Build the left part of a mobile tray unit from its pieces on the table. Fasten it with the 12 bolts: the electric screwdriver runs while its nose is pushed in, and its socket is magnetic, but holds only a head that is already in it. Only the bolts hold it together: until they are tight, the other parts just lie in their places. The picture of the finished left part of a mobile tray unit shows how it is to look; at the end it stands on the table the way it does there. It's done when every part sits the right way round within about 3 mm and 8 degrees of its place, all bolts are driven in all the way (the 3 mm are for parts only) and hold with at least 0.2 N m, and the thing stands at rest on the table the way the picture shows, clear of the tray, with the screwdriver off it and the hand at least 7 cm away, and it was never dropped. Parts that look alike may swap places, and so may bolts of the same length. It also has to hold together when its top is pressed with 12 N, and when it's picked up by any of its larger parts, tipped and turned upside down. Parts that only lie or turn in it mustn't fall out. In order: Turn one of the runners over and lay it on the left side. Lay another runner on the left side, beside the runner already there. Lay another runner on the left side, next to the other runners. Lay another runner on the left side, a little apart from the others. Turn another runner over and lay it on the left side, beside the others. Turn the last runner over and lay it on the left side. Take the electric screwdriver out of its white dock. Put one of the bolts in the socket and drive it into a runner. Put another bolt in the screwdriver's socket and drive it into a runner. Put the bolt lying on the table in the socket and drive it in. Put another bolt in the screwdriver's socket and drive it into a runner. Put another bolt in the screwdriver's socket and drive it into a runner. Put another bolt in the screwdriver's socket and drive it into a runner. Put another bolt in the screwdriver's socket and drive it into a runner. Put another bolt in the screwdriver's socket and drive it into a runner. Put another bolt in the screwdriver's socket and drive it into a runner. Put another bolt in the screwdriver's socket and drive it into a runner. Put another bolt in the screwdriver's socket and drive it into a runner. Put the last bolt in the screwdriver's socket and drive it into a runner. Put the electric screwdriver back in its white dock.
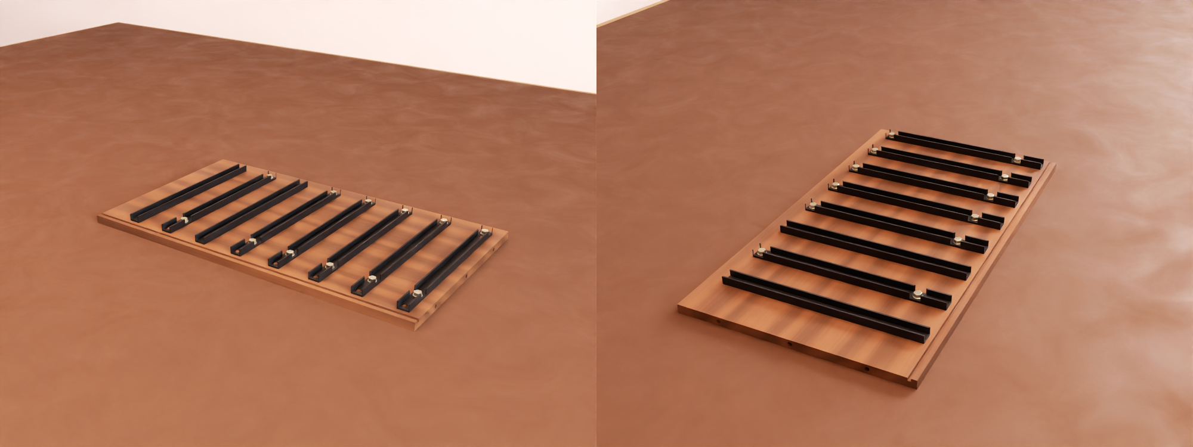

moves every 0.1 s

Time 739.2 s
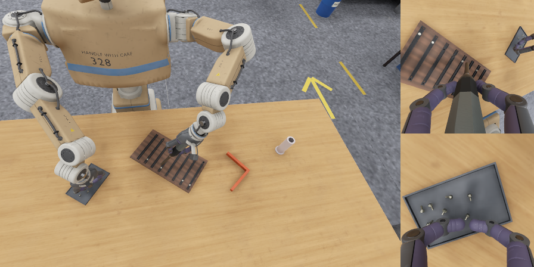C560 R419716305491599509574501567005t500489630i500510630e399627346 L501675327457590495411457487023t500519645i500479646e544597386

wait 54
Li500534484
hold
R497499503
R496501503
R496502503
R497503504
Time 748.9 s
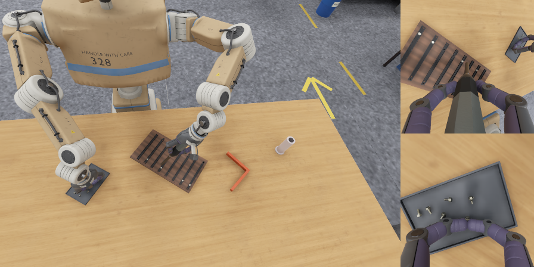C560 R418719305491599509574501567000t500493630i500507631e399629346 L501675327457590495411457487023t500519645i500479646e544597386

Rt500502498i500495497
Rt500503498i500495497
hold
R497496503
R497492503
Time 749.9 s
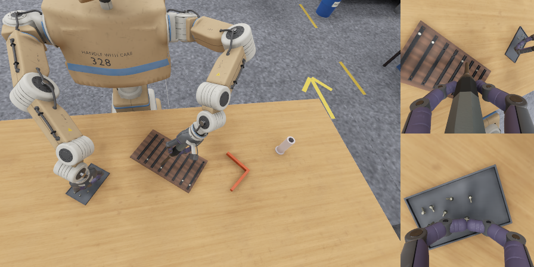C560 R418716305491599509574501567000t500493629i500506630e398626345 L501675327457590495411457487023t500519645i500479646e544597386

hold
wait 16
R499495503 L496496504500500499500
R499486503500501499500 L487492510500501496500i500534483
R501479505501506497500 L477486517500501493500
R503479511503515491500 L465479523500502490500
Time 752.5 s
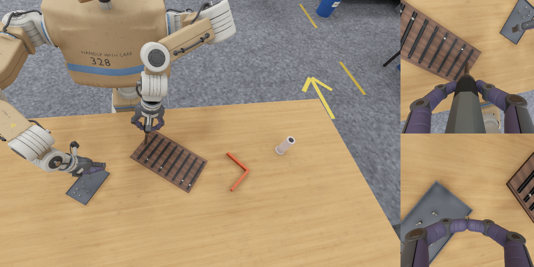C560 R426704316532593518593466515000t500493629i500506630e368623338 L472663345485599500401485492023t500519645i500479646e524582385

R513492522517529481500 L458491534502503488500
R515492522519528482500 L463493531501502489500
R516493522521526482500 L472494523501502492500
R517495522522525482500 L482496515501501495500
R517498522524524483500 L492497506
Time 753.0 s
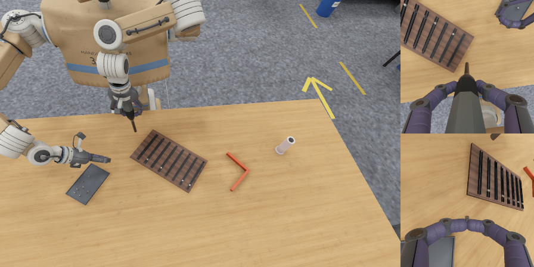C560 R434701326567570524573446457000t500493629i500506630e347639343 L456661356501600502400501494023t500519645i500479646e502577385

R518499522526522483500
R519501522527520482500
R518502522527518482500
R516502523529516482500
R516501523531513482500
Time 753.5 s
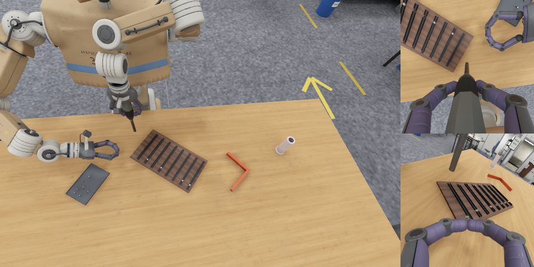C560 R443701337590535525538465414000t500493629i500506630e338660354 L456660356500600502400500494023t500519645i500479646e502577385

R518501523531511483500
R519500523529509484500
R519498523523507487500
R518496522516505490500
R517496521509503494500
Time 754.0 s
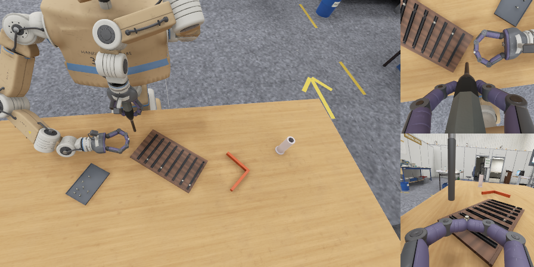C560 R452700349598505522522498402000t500493629i500506630e340676367 L456661356500600502400500494023t500519645i500479646e502577385

R516496520504501497500
R515495518
R512495514e502503502
R506496508
R501498503500500500500
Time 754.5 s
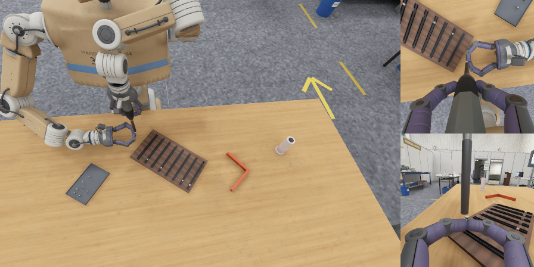C560 R457698355598503521521500402000t500493629i500506630e342679370 L456661356500600503400500494023t500519645i500479646e501577385

R500499501
hold
hold
hold
hold
hold
hold
Rt500502499
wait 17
Ri500495497
hold
hold
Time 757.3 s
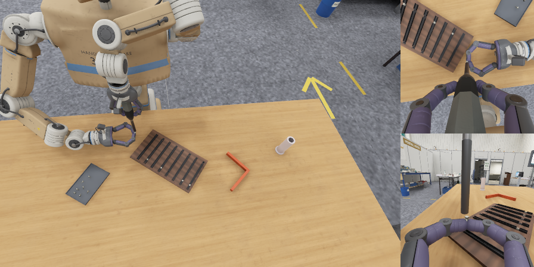C560 R457698355598503521521500402000t500493629i500506630e342679370 L456661356500600502400500494023t500519645i500479646e501577385

R501497503
R501496504
R501496504
hold
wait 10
R500498501
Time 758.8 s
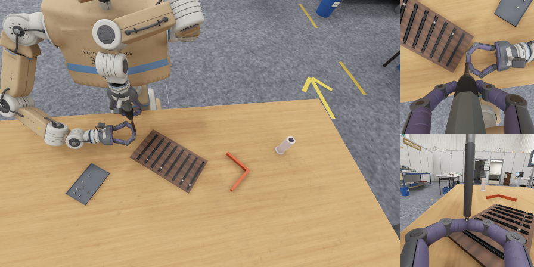C560 R457697356598503521521500402000t500493629i500506630e341679371 L456661356500600502400500494023t500519645i500479646e501577385

R500497501
R500496501
hold
R501497501
R501497501
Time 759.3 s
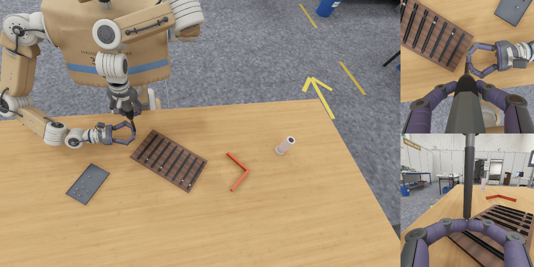C560 R457696356598503521521500402000t500493629i500506630e341679371 L456661356500600503400500494023t500519645i500479646e501577385

R501497501
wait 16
Rt500501500i500498499
Rt500499500i500501500
Rt500497500i500503500
Rt500495500i500505500
Rt500494500i500507500
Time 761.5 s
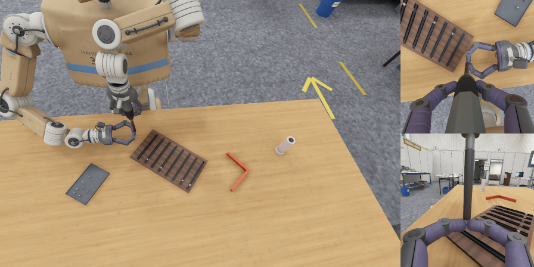C560 R457696356598503521521500402002t500490629i500508630e341679371 L456661356500600502400500494023t500519645i500479646e501577385

hold
Rt500498501i500503501
Ri500502501
hold
hold
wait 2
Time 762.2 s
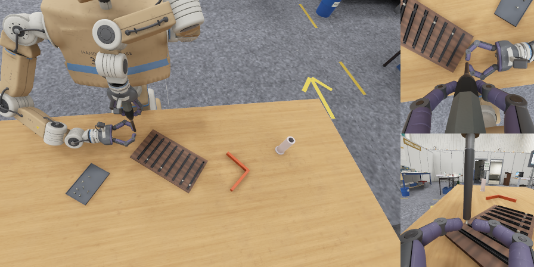C560 R457696356598503521521500402012t500486630i500514631e341679371 L456661356500600502400500494023t500519645i500479646e501577385

R496500500 L504496498
R488501498499500501500t500502500i500499500 L508493493
R483500494493499503500t500502499i500498499 L518497484
R482499489485496507500t500504498i500495498 L528504475
R482498484476493511500t500504498i500494497 L536511467
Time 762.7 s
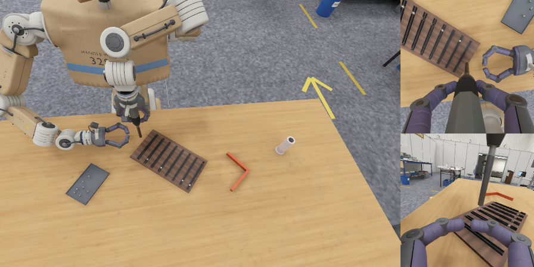C560 R450697352596512523525487404006t500489629i500511629e337675368 L465661348500600503400500494023t500519645i500479646e504577385

R480497482469491514500 L538515462
R478496481465489516500t500502499i500496499 L538515460
R478497481465488517500t500498502i500503503 L537514460499501499500
R480497479466484517500 L535513463
R482498479467480517500 L532513468
